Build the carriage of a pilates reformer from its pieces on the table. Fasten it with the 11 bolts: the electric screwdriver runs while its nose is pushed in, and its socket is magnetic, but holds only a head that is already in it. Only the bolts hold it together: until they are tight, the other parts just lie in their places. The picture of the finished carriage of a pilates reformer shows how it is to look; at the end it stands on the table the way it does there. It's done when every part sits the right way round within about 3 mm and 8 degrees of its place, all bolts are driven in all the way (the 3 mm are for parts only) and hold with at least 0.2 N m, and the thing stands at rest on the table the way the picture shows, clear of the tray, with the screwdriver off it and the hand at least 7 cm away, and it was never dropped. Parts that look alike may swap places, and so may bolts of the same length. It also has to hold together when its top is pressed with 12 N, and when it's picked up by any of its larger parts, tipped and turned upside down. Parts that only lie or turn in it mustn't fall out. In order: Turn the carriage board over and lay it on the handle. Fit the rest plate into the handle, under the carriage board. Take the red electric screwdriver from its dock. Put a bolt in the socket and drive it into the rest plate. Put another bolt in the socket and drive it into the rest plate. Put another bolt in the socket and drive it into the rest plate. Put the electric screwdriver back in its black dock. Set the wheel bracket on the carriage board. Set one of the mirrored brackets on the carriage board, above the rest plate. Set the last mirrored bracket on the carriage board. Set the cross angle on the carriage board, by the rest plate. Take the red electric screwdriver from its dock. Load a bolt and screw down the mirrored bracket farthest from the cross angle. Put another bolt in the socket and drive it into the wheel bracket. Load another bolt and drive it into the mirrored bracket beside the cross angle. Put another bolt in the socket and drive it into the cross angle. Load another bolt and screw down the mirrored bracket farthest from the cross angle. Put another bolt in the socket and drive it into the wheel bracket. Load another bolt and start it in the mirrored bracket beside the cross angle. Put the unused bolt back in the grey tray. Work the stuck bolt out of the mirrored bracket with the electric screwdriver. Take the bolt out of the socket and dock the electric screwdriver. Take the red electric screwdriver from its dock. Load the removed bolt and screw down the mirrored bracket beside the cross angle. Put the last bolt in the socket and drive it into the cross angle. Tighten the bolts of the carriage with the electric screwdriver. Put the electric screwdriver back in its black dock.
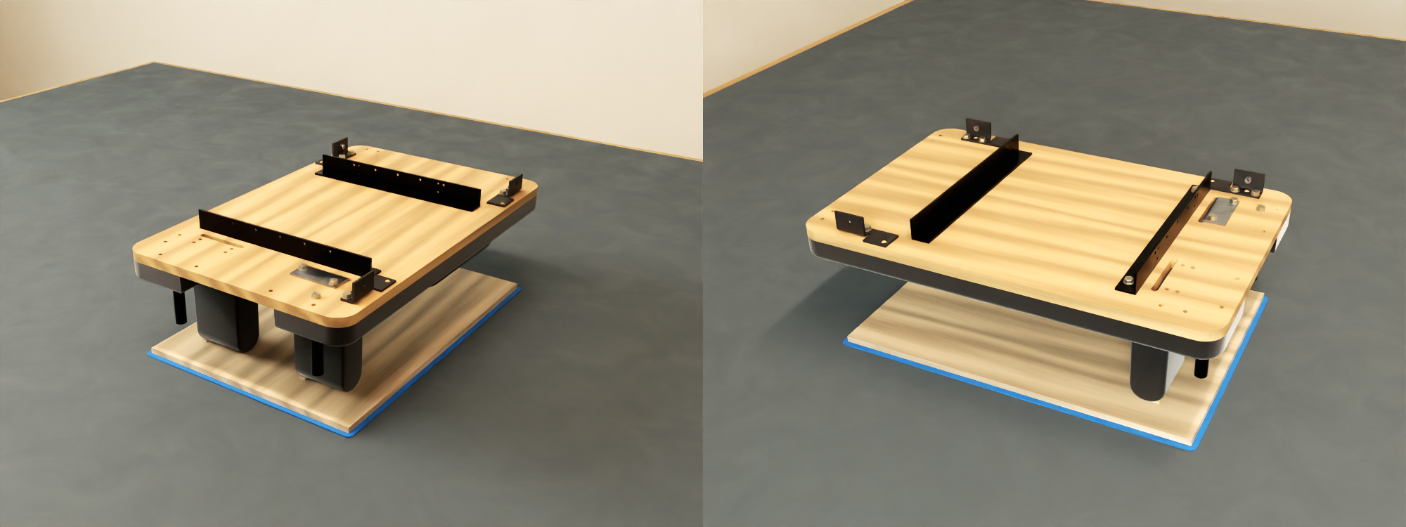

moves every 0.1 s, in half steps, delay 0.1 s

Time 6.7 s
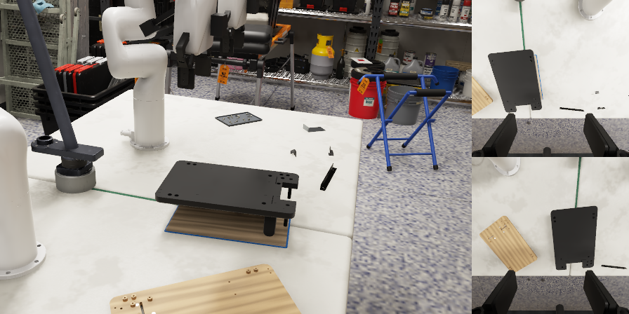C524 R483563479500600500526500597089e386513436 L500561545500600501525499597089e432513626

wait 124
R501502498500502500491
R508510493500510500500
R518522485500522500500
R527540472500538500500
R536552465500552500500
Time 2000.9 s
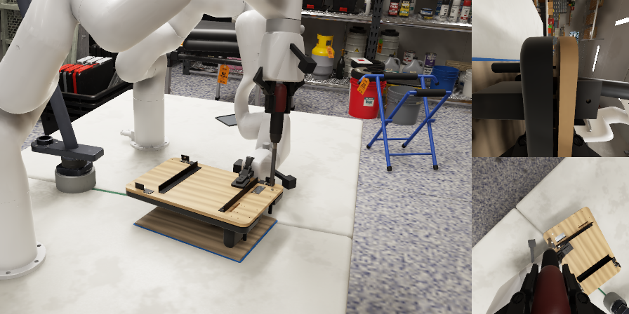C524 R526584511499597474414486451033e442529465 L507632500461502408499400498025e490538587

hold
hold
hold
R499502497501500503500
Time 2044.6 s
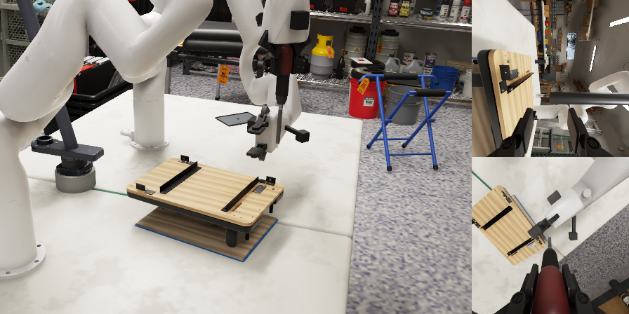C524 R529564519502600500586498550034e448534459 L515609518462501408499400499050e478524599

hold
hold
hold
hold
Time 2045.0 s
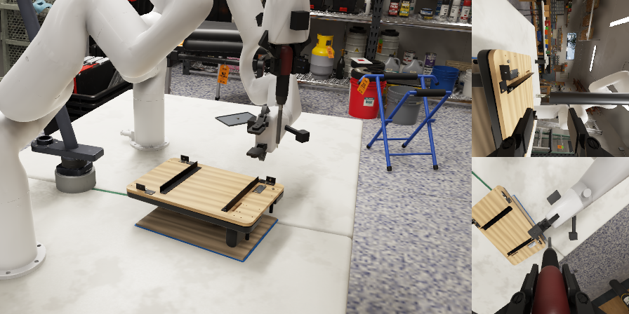C524 R529564519502600500587499550033e448534459 L515609518462501408499400499050e478524599

hold
hold
hold
hold
hold
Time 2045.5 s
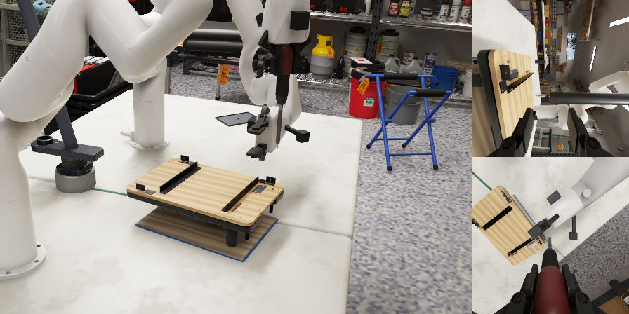C524 R529564519502600500587499550033e448534459 L515609518462501408499400499050e478524599

hold
hold
hold
hold
hold
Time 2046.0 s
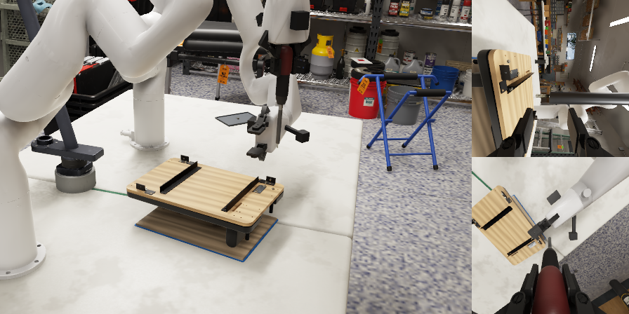C524 R529564519502600500587499550033e448534459 L515609518462501408499400499050e478524599

hold
hold
hold
hold
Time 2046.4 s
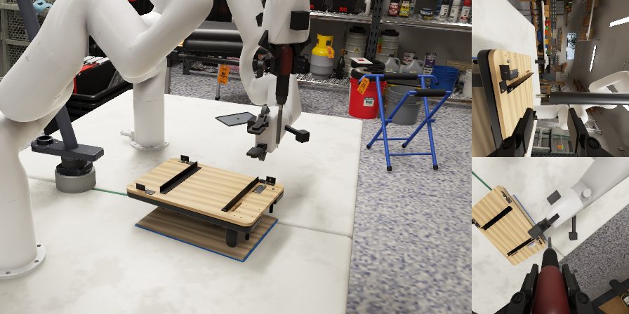C524 R529564519502600500587499550033e448534459 L515609518462501408499400499050e478524599

hold
hold
hold
hold
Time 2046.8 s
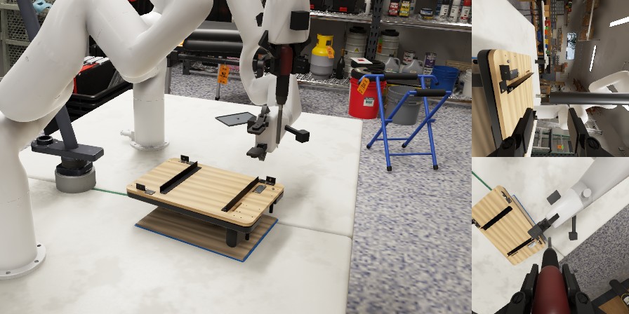C524 R529564519502600500587499550033e448534459 L515609518462501408499400499050e478524599

hold
hold
hold
hold
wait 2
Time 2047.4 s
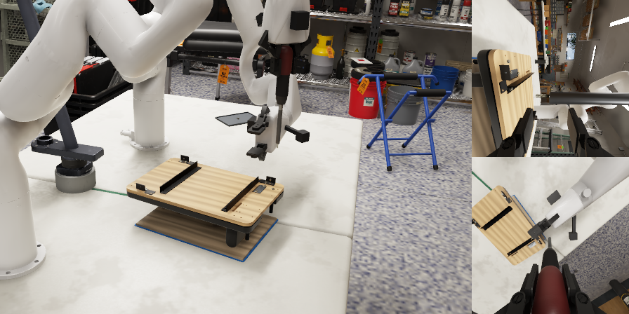C524 R529564519502600500587499550033e448534459 L515609518462501408499400499050e478524599

hold
hold
hold
hold
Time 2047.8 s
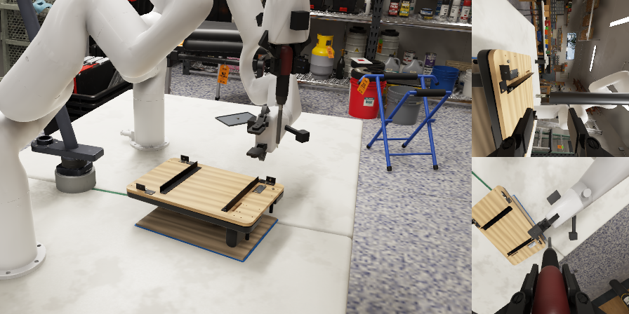C524 R529564519502600500587499550033e448534459 L515609518462501408499400499050e478524599

hold
hold
hold
hold
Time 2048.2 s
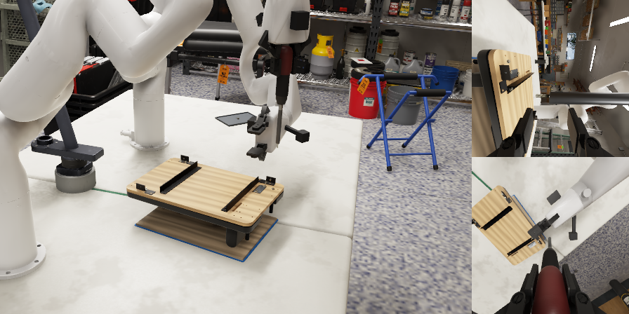C524 R529564519502600500587499550033e448534459 L515609518462501408499400499050e478524599

hold
hold
hold
hold
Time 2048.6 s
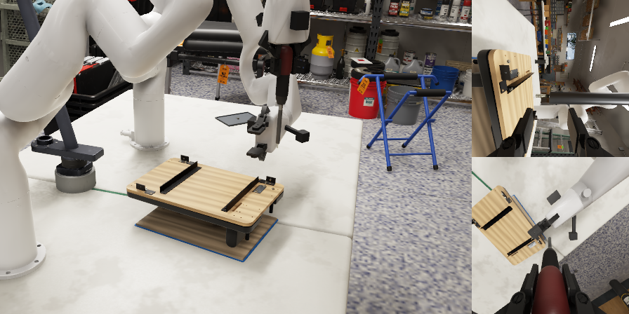C524 R529564519502600500587499550033e448534459 L515609518462501408499400499050e478524599

hold
hold
hold
hold
hold
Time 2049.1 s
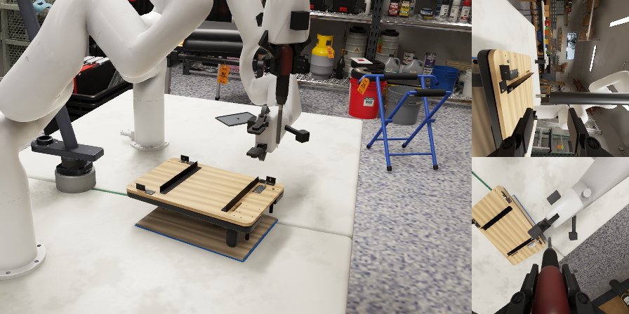C524 R529564519502600500587499550033e448534459 L515609518462501408499400499050e478524599

hold
hold
hold
hold
